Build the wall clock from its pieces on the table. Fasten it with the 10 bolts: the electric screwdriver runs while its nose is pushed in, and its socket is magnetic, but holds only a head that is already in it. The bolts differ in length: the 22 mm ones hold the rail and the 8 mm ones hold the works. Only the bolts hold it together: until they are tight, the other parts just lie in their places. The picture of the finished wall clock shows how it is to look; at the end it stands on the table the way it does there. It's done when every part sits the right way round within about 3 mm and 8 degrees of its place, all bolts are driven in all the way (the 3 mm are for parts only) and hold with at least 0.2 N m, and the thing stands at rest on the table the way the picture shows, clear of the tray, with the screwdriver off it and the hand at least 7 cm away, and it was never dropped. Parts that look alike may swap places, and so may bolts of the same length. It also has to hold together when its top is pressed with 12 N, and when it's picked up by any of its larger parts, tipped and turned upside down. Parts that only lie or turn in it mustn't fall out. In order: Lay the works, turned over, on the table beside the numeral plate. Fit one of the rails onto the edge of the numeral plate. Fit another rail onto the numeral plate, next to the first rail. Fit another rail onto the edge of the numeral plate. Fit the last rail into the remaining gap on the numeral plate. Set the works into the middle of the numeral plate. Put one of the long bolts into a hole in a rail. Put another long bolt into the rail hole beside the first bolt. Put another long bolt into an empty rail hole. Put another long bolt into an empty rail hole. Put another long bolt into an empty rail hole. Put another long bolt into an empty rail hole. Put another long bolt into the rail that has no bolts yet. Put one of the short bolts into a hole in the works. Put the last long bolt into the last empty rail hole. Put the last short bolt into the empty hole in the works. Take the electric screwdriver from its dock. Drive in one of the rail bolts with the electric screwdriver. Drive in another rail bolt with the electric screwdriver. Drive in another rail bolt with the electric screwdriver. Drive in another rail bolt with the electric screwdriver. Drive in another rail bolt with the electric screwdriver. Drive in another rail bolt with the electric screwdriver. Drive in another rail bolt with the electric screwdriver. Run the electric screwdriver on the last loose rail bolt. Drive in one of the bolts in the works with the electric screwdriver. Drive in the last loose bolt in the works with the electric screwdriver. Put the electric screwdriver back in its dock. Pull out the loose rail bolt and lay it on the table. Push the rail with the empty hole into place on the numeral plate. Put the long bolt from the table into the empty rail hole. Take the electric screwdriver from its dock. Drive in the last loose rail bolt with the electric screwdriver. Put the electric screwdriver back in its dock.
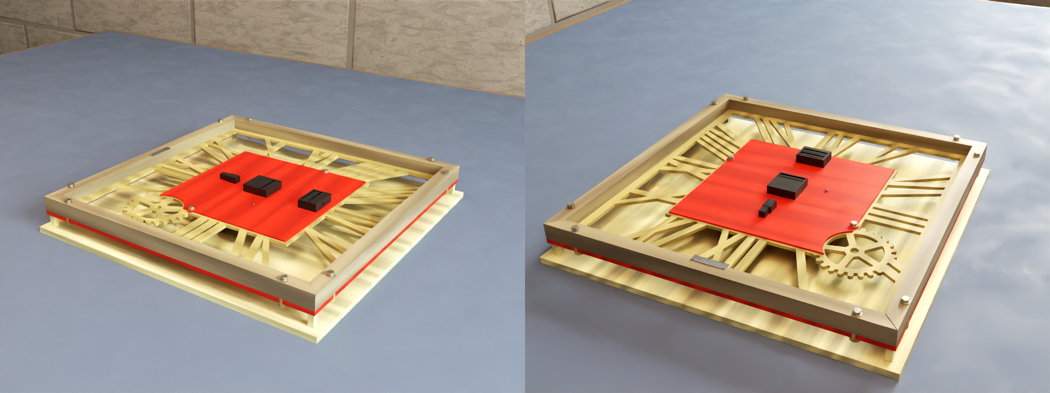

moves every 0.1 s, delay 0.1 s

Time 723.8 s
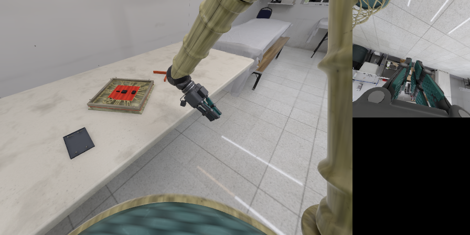C544 R541594353569562462551495586011e541469304 E506544

B482500500
B492500501
R497501502500499500500 B498500507
R492500503500498500500e497501502 B501500516
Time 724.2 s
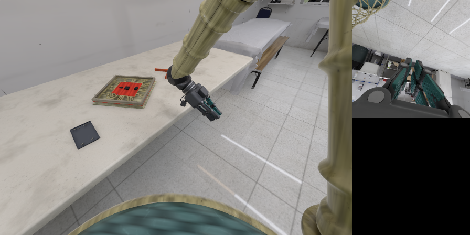C544 R541594353569562462551495586011e540469306 E506544

R485499504500497499500 B501500526
R481500505500497500500 B501500536
R479500505500496500500e488504502 B501500545
R479500505500495500500 B500500554
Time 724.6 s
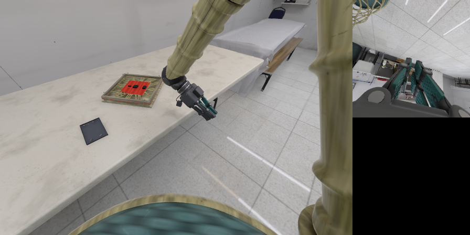C544 R534594355571562466547494588011e535470307 E506544

R480500505500496500500 B500500562
R481499503500496500500e489503501 B500500568
R483500503500496500500 B500500573
R487500502 B500500577
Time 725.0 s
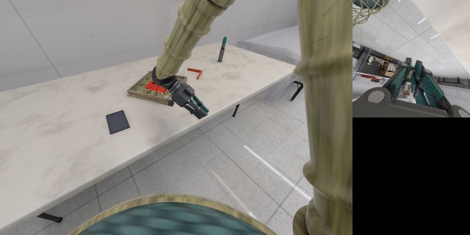C544 R526594357573561470541495591011e529471308 E506544

R489500502500498500500 B500500580
R492500501e497502501 B500500581
R495500500500499500500 B500500581
B500500579
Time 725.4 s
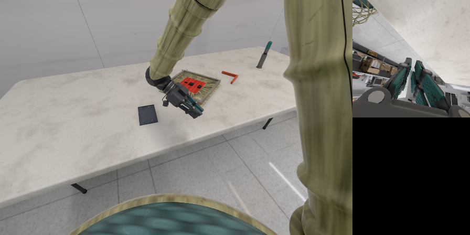C544 R522594358574561472539495592011e527472308 E506544

R502500499 B500500576
R505500499500501500500 B500500571
R508500499 B500500566
R511500498500502500500 B500500559
